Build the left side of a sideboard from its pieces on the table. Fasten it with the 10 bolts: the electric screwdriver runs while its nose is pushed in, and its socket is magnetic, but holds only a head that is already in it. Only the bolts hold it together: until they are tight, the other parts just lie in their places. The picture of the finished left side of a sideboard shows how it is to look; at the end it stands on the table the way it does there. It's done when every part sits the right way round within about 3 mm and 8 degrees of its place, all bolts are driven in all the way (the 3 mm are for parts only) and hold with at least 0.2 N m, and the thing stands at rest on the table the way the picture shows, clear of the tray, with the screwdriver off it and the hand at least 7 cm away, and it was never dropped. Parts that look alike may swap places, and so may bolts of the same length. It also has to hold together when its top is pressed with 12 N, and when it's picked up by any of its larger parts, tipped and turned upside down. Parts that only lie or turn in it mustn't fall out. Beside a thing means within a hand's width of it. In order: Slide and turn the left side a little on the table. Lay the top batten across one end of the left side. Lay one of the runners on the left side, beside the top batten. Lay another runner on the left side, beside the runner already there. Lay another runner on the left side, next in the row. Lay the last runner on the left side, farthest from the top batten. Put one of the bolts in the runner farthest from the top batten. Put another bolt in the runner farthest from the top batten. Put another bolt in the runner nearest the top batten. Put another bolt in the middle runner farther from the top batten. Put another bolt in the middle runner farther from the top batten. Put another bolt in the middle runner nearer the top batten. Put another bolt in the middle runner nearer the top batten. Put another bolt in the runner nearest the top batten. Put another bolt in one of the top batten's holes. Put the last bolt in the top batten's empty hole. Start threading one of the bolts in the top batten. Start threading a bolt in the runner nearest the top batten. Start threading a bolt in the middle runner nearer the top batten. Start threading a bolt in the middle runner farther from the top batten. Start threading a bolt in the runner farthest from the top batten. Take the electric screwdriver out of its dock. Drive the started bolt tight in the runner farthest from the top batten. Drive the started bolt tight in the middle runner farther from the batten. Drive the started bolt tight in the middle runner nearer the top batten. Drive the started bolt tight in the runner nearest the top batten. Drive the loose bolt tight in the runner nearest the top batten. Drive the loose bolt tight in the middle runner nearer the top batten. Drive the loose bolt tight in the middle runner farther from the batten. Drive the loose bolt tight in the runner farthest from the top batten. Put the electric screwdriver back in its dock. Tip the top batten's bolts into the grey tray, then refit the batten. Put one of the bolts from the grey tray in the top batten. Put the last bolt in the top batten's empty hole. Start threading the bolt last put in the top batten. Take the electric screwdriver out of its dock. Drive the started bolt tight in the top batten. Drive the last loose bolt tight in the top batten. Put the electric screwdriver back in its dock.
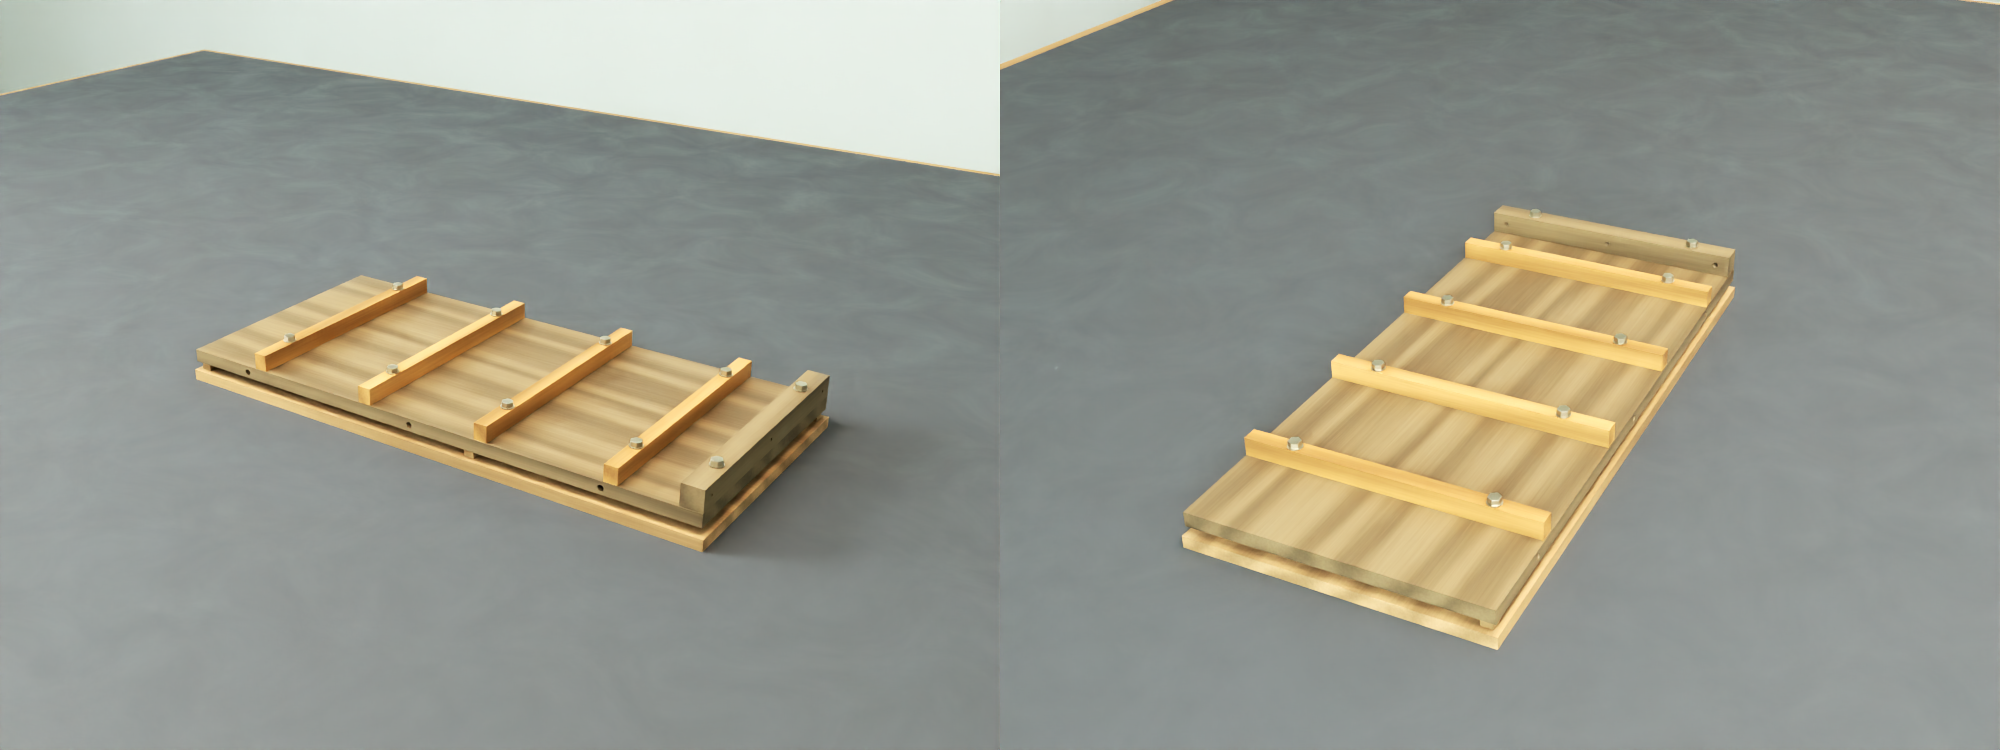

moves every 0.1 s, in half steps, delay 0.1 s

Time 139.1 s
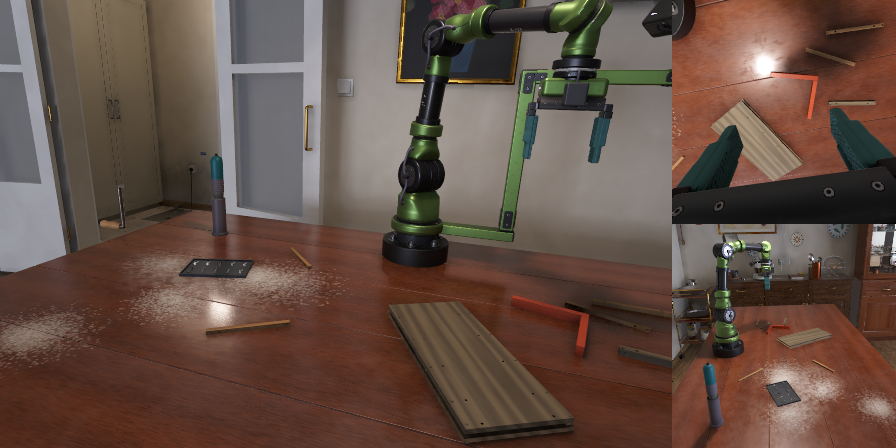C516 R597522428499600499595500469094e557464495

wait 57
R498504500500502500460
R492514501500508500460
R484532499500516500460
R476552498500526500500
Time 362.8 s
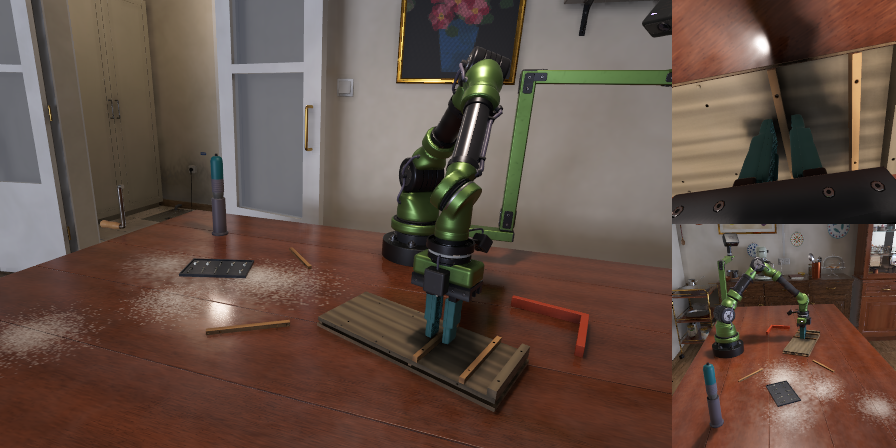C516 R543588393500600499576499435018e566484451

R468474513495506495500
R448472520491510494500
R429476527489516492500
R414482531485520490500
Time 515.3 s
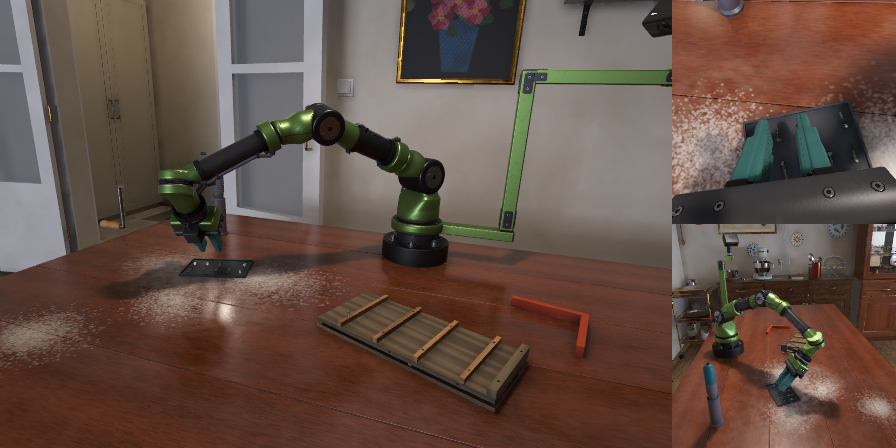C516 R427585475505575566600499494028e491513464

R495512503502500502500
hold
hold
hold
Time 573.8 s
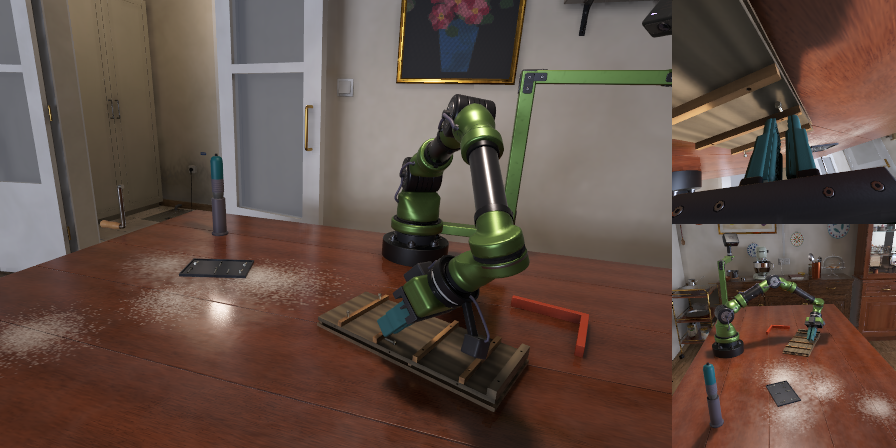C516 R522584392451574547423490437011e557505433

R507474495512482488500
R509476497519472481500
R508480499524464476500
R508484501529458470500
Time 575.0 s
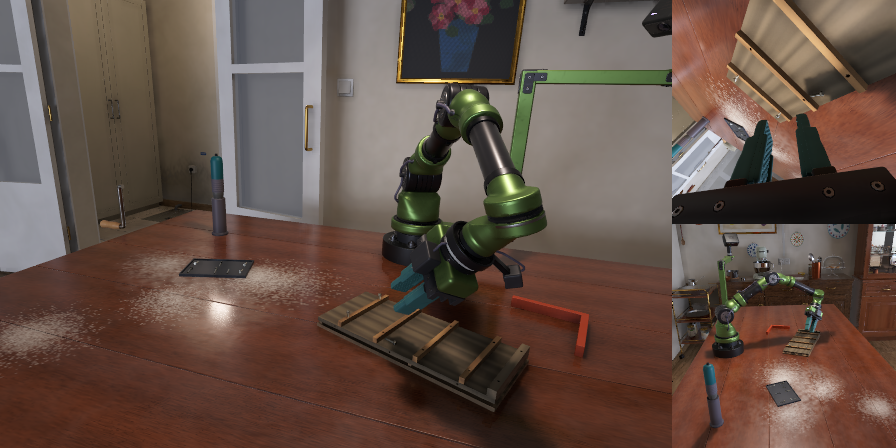C516 R525573392454574549515561422028e554500436

R500500502530454466500
R498506502530454466500
R498508502530454466500
R498508502530454466500
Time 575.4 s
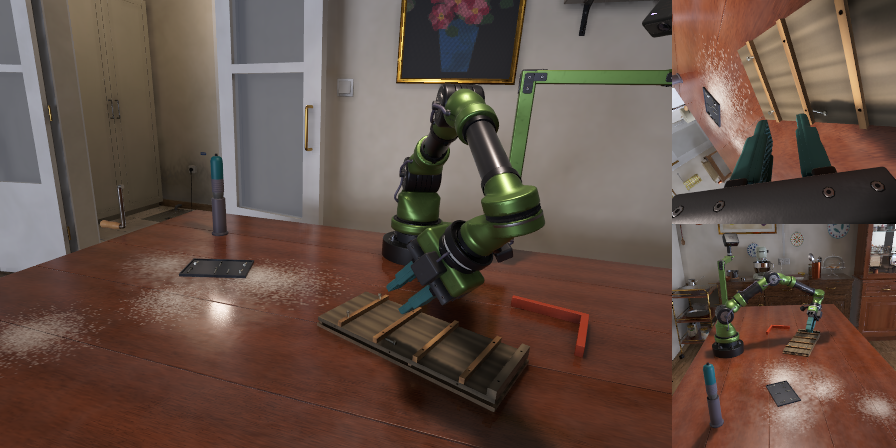C516 R525573392456574550555567450028e552501435

R498508500530454466500
R496508499528454466500
R496508497528454466500
R496510497528454466500
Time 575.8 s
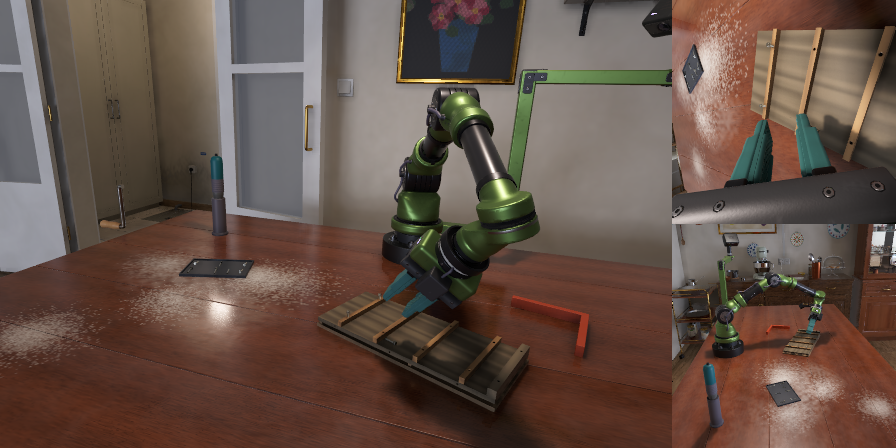C516 R524575392457574551582556488028e550502435

R494510497528454466500
R495510495528454466500
R495510495528454464500e483512495
R495510495526454464500
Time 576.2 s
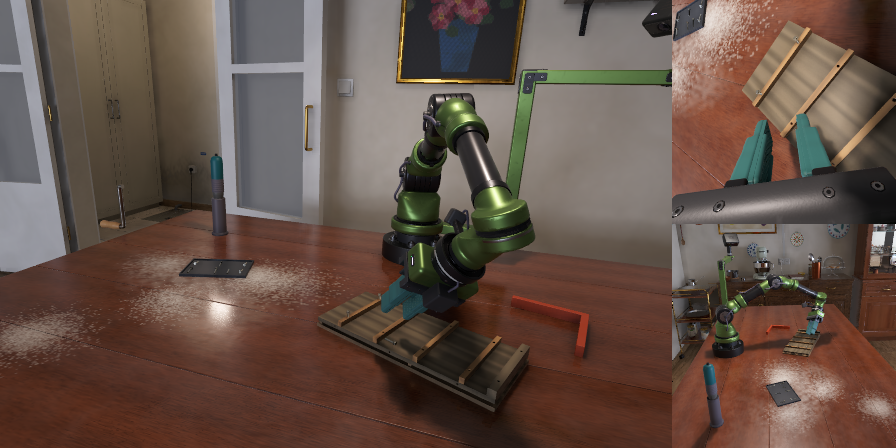C516 R523578391459574552591530529028e547505433

R497512495524458467500
R499516496521462473500
R499518496515472480500
R499518496510482487500
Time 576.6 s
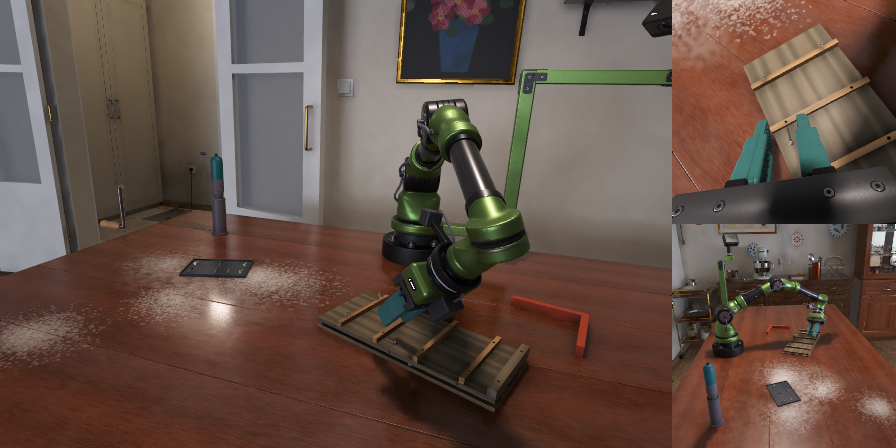C516 R523581390460575553582505556028e546508432

R498514498505492493500
R500510500
R500506500
R500502500
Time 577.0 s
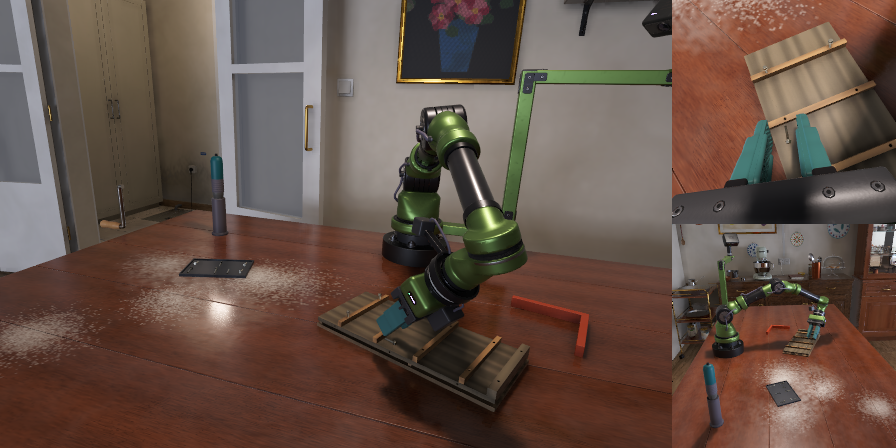C516 R523583390460575553580501559028e545510431

hold
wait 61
R500500500500500500485
R500504500
R500508502500502500500
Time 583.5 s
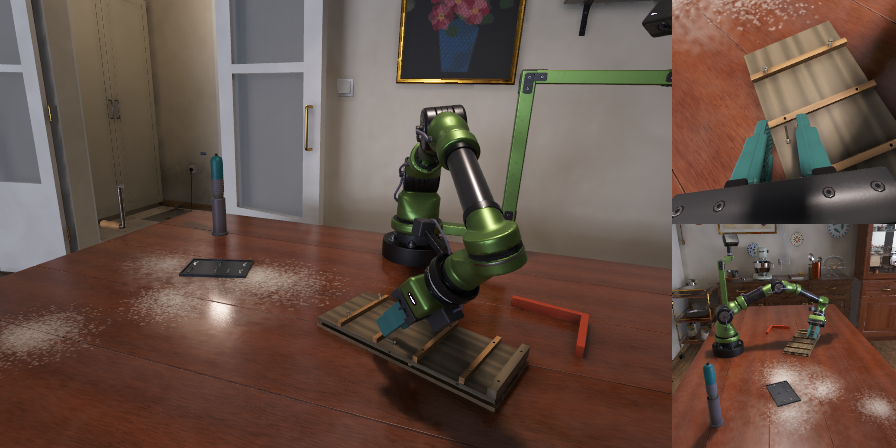C516 R523583390460575553580501559028e545510431

R500510502500504500500
R500512500500504500500
R500514500
R500514500
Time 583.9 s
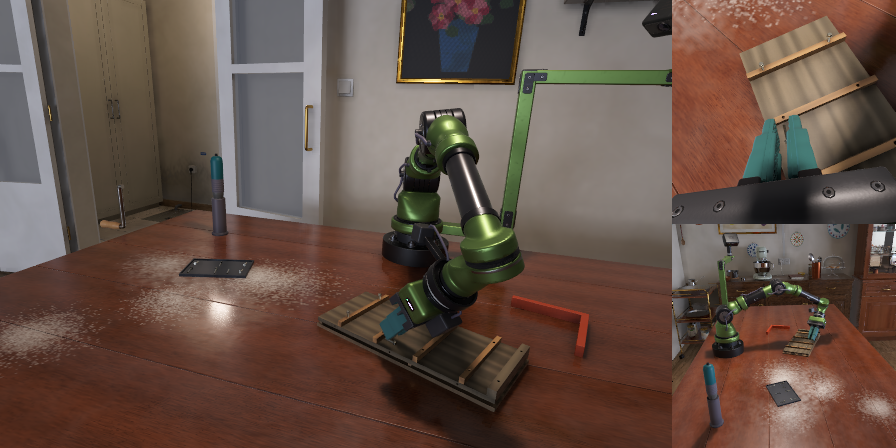C516 R523586390461575554582501557013e545511431

R500512500
R500510500
R500510500
R500508500500500500487
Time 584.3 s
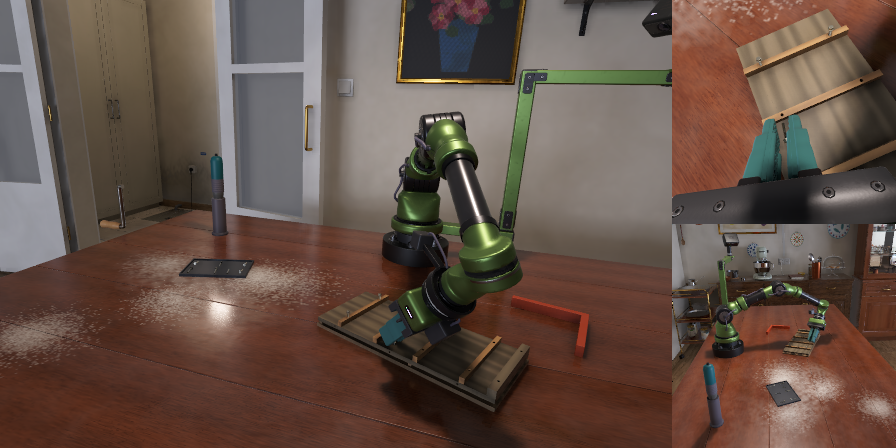C516 R523589390461575554582501558013e545513430

R500504500
hold
hold
hold
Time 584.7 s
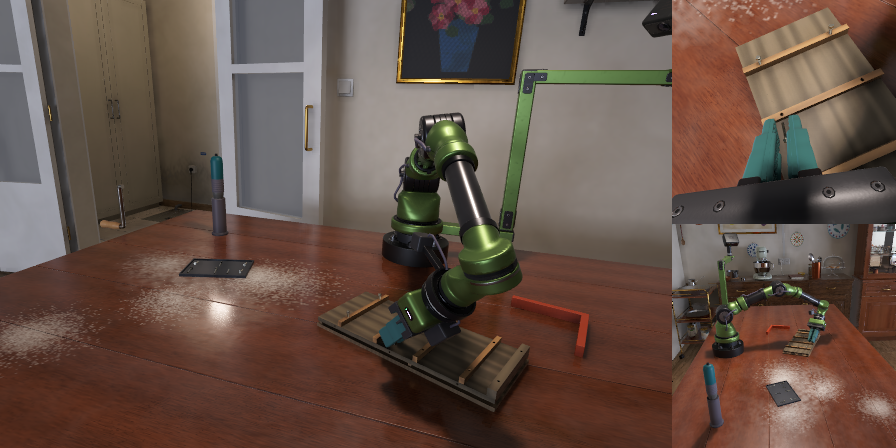C516 R523589390461575554582501557006e545513430

hold
hold
hold
hold
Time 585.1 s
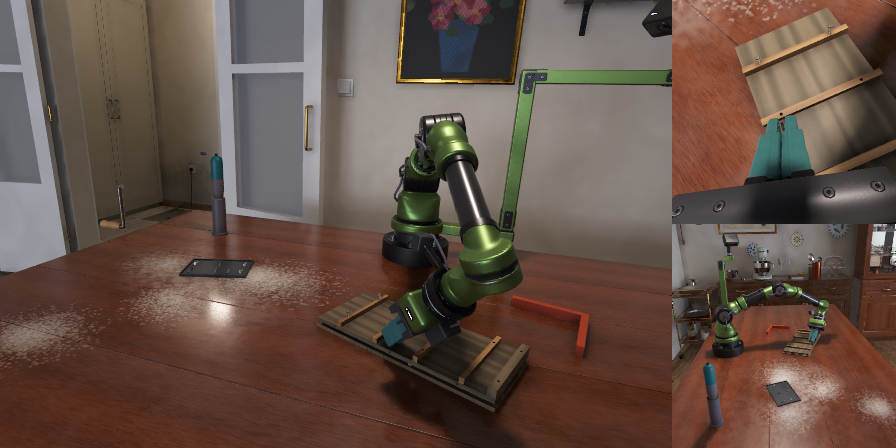C516 R523589390461575554582501557006e545513430

hold
hold
Re531500497
hold
hold
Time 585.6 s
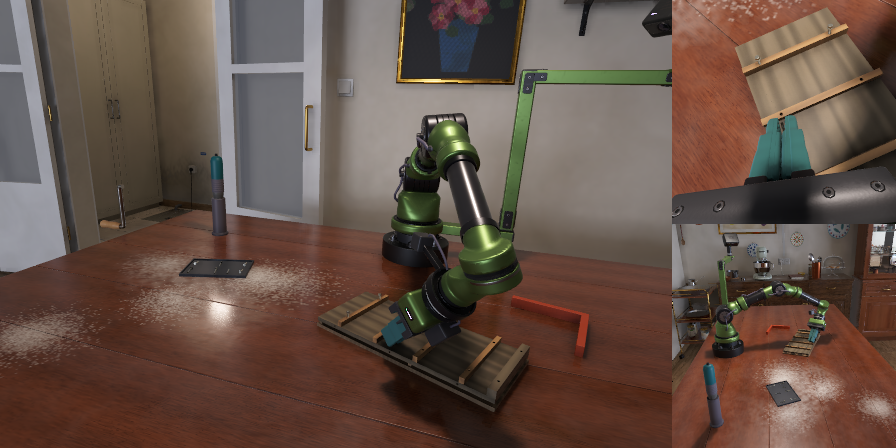C516 R523589390461575554582501557006e549513430

hold
hold
hold
hold
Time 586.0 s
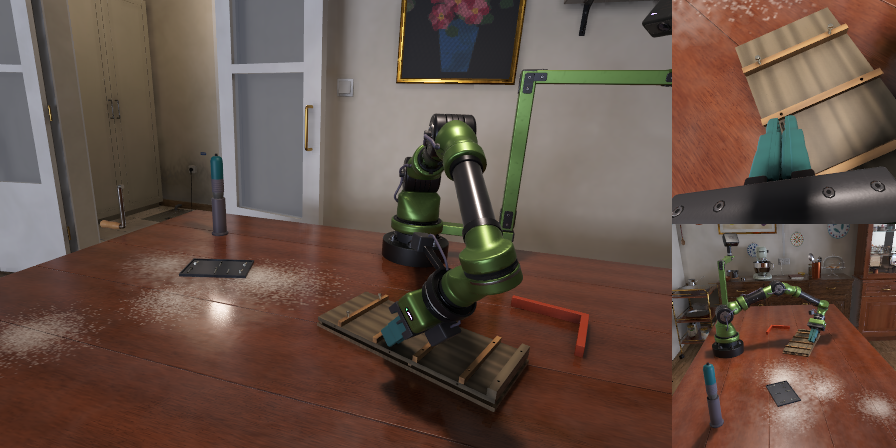C516 R523589390461575554582501557006e549513430

hold
hold
hold
hold
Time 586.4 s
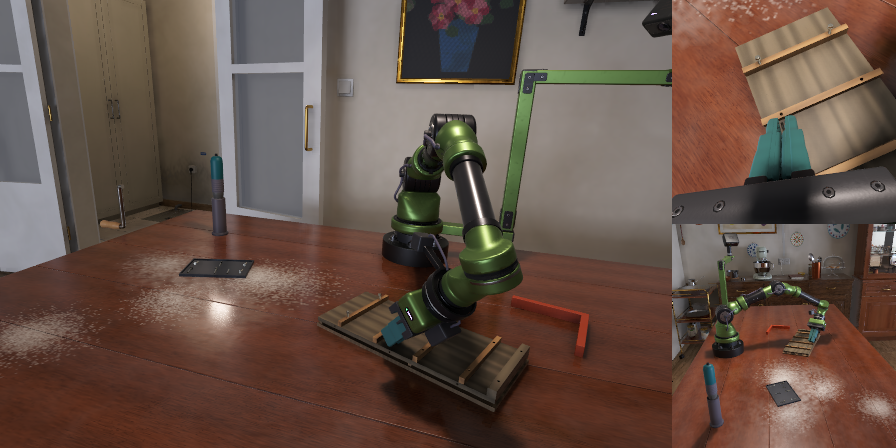C516 R523589390461575554582501557006e549513430

hold
hold
hold
hold
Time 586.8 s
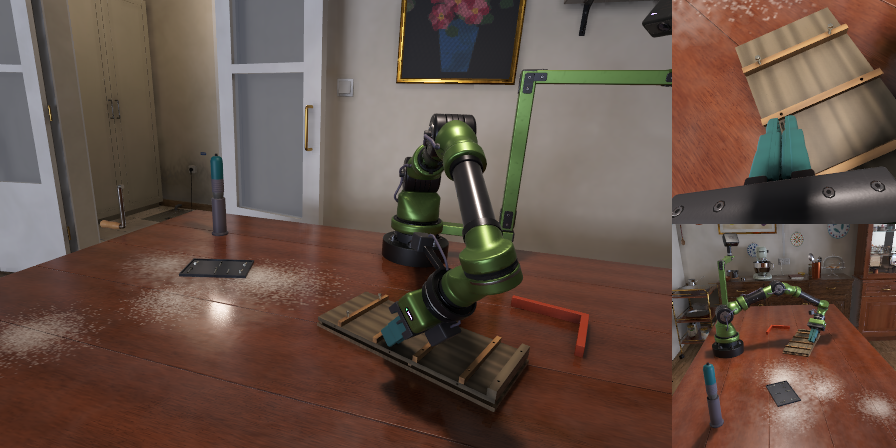C516 R523589390461575554582501557006e549513430

hold
hold
hold
hold
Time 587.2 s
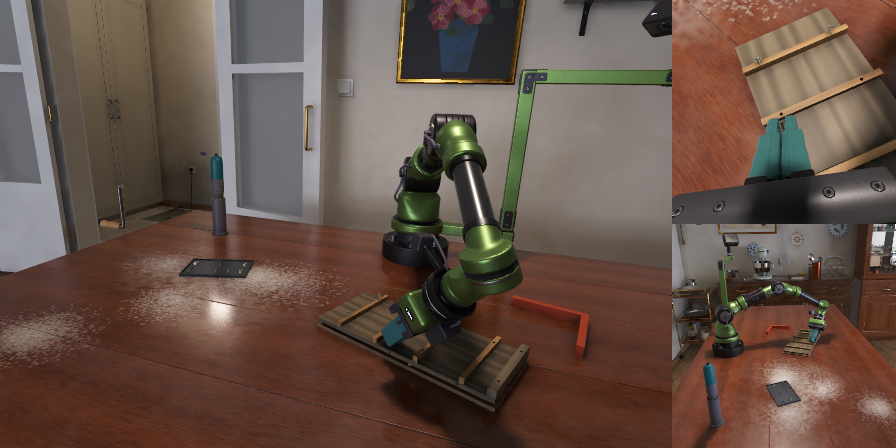C516 R523589390461575554582501557006e549513430

hold
hold
hold
hold
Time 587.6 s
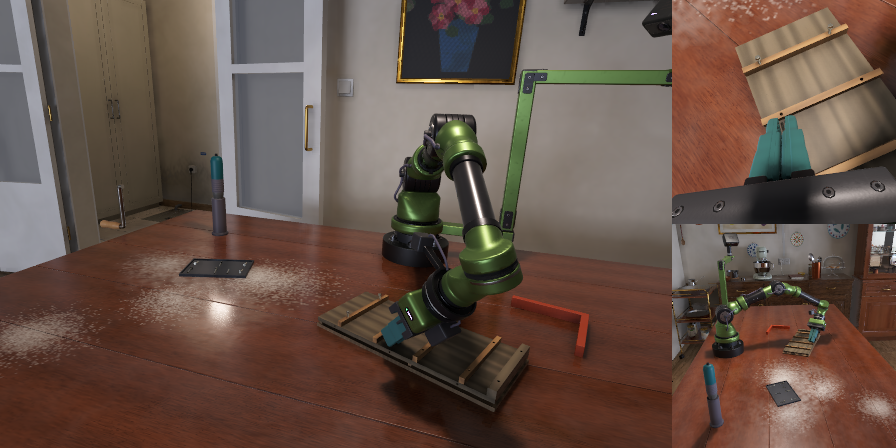C516 R523589390461575554582501557006e549513430

hold
hold
hold
hold
hold
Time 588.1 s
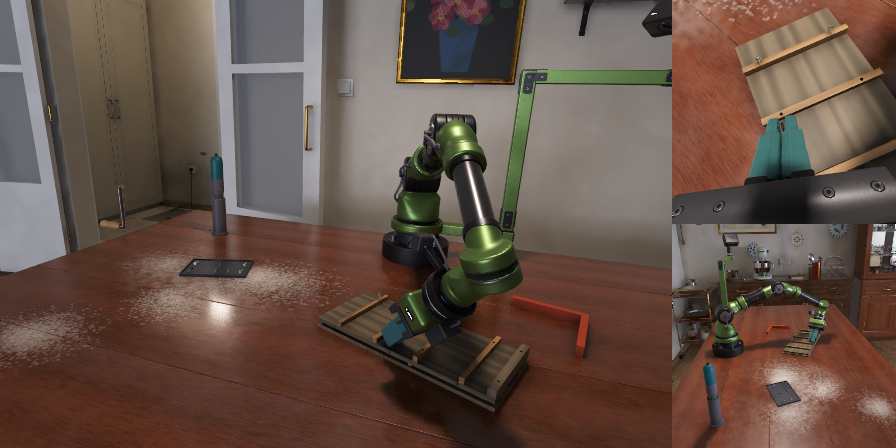C516 R523589390461575554582501557006e549513430

hold
hold
hold
hold
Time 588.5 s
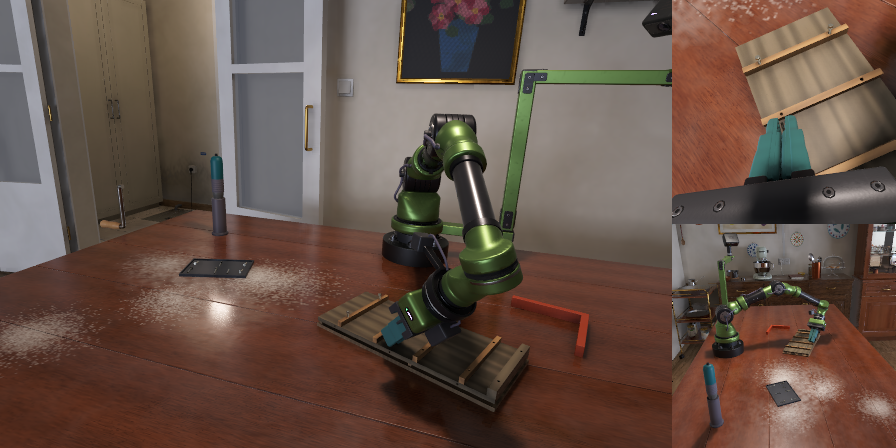C516 R523589390461575554582501557006e549513430

hold
hold
hold
hold
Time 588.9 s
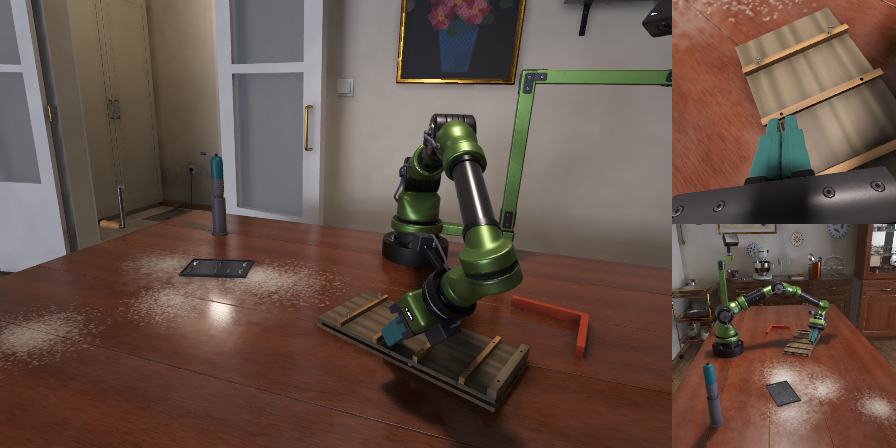C516 R523589390461575554582501557006e549513430

hold
hold
hold
hold
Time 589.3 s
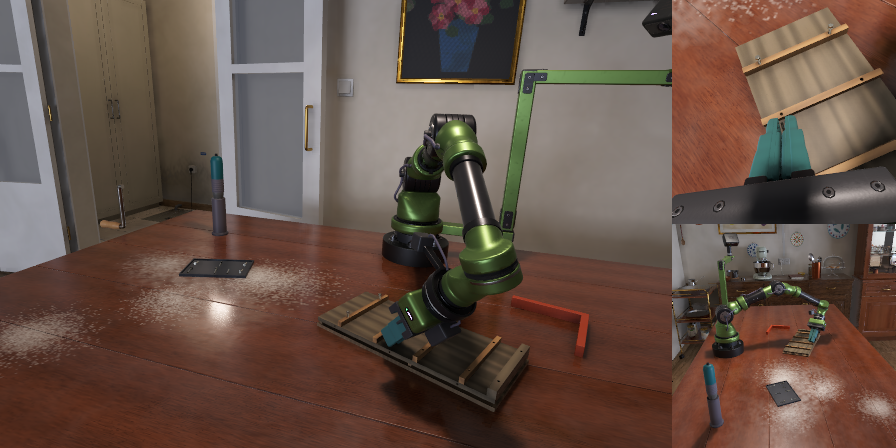C516 R523589390461575554582501557006e549513430

hold
hold
hold
hold
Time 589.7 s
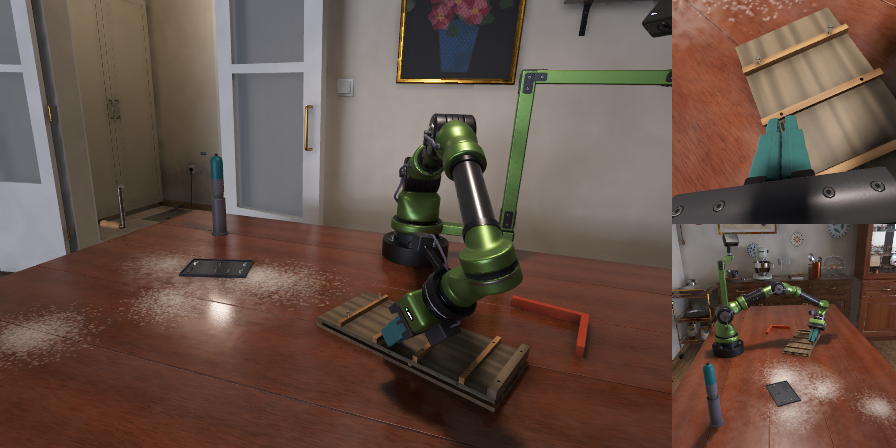C516 R523589390461575554582501557006e549513430

hold
hold
hold
hold
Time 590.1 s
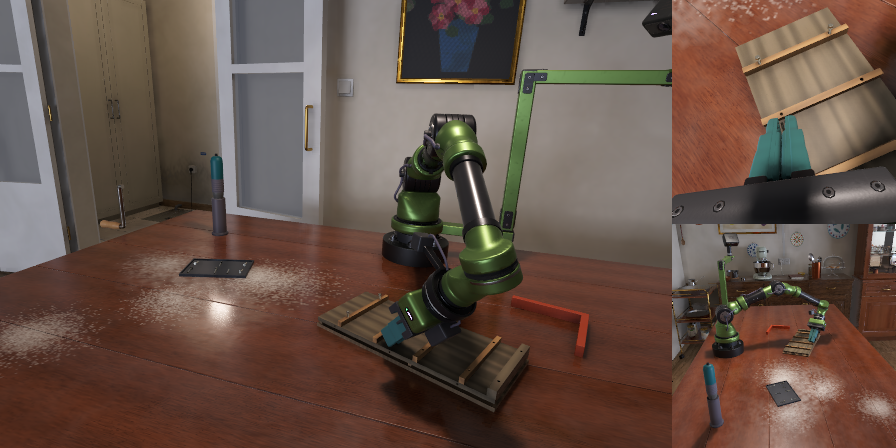C516 R523589390461575554582501557006e549513430

hold
hold
hold
hold
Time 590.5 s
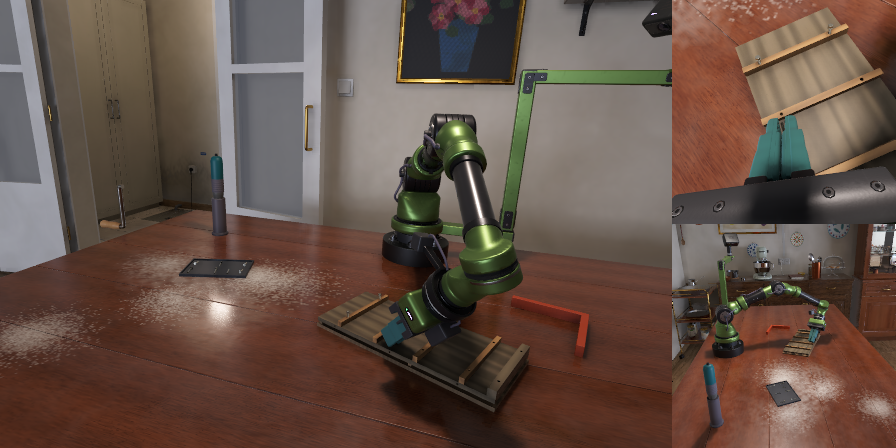C516 R523589390461575554582501557006e549513430

hold
hold
hold
hold
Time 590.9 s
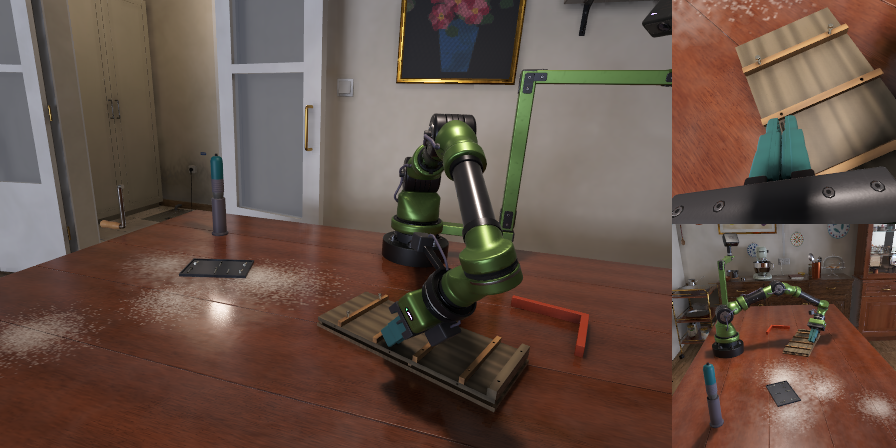C516 R523589390461575554582501557006e549513430

R500500502
R500496500
R500484498498500498500
R503472494493500493500
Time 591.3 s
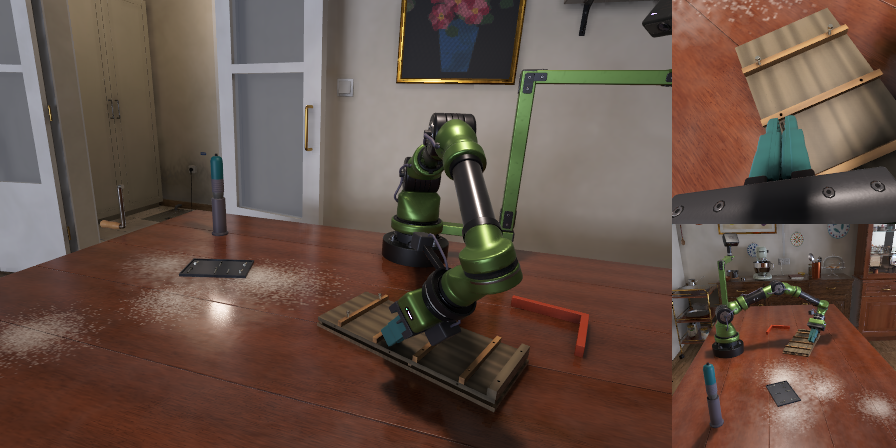C516 R523588390461575554582501558006e549512430

R509464491486500484500
R516460486480498474500
R524460480471498467500
R528462476464498460500
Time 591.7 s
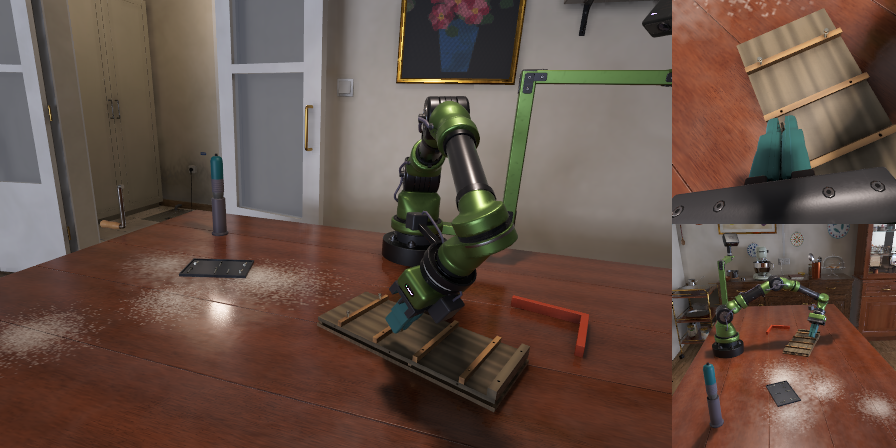C516 R525580388473586543581496559006e544500436

R532464477460496457500
R532466477459496455500
R532476475459496455500
R532488475458496457500
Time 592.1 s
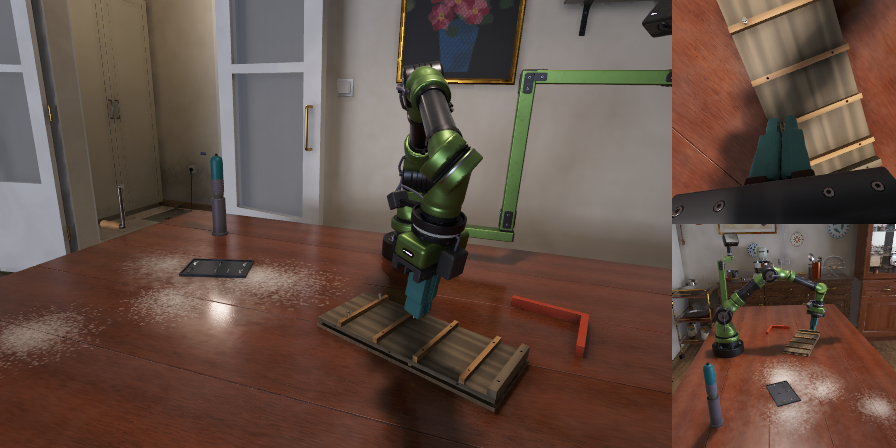C516 R532572383503599515576488564006e534488448

R534504475458496459500
R535520473458496459500
R533528473458496459500
R532530475458496461500
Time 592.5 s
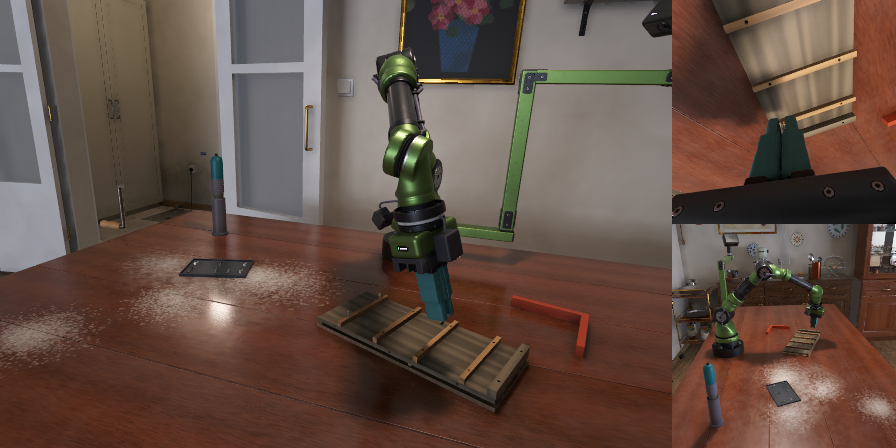C516 R540574377534593485570486570006e522487456

R528532478463496468500
R521532483472498475500
R514530490482500483500
R507528497491500491500
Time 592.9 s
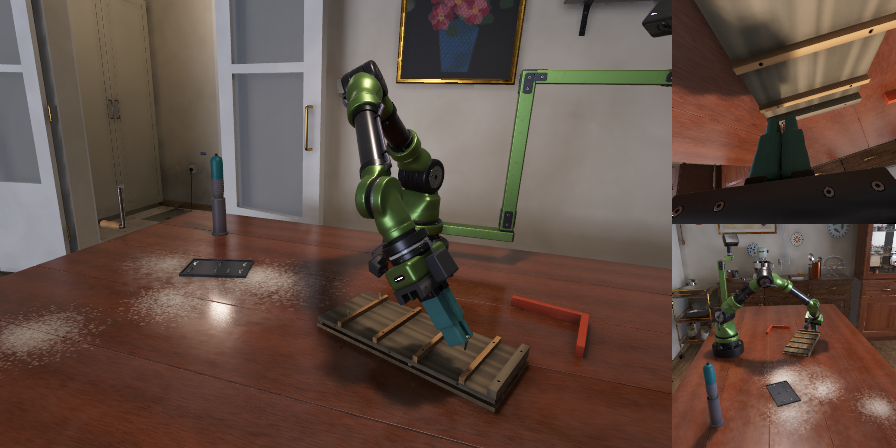C516 R546581373554576464565489575006e508495458

R502522498
R500514500498500500500
R500506500
R500502500
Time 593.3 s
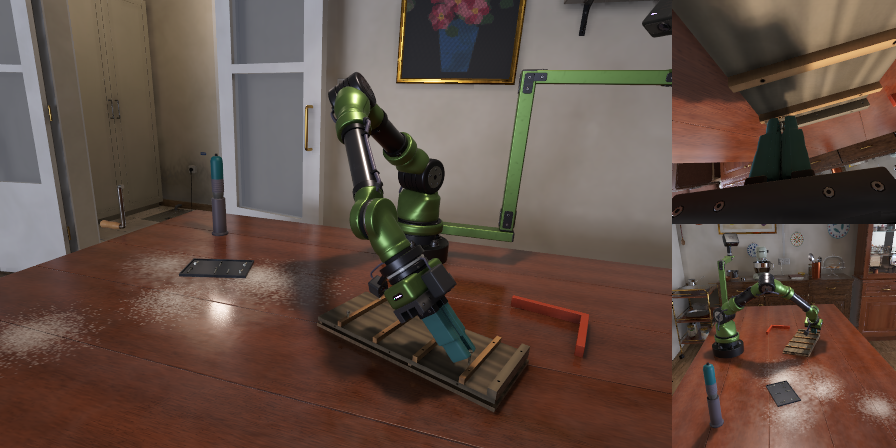C516 R546585372556574462565489575006e506498457

hold
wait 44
R500500498
R501500496
R501502496
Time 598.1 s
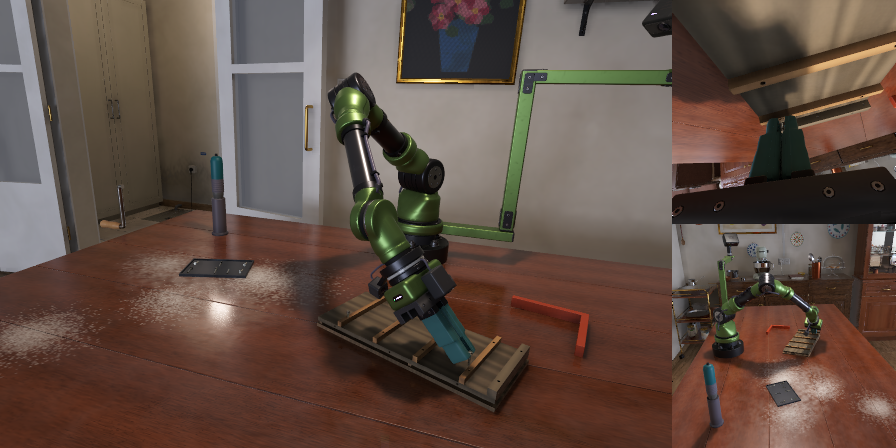C516 R546585372556574462565490575006e506498457

R500504498
R500504500
R500506500
R500508500
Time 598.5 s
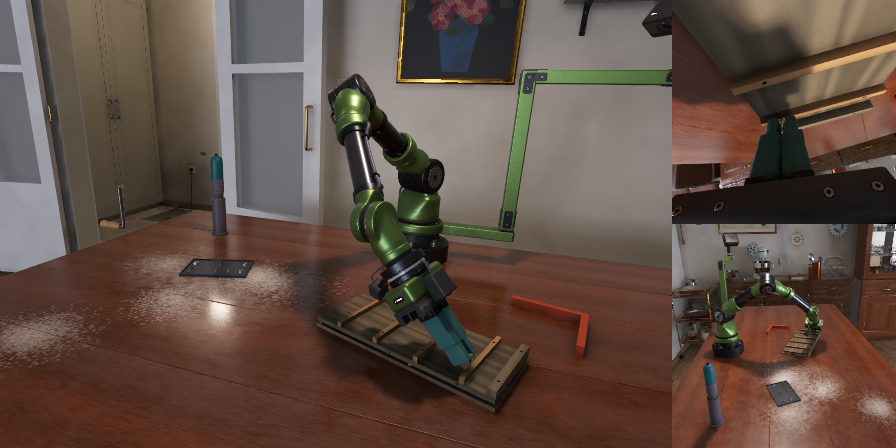C516 R546586372556574462565490575006e506499457

R500506500
R500504500
R500504500
hold
